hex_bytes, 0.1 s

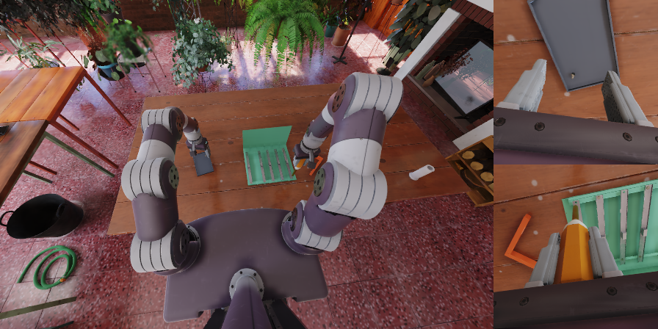R 248 664 391, -1 100 1, -99 -1 -12, 33. L -250 764 505, 1 100 -1, -99 1 15, 70. Base. Camera 1595, 0 87 50, 100 0 0

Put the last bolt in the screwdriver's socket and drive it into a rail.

800800800800800800FFF800800800800800800417800800800
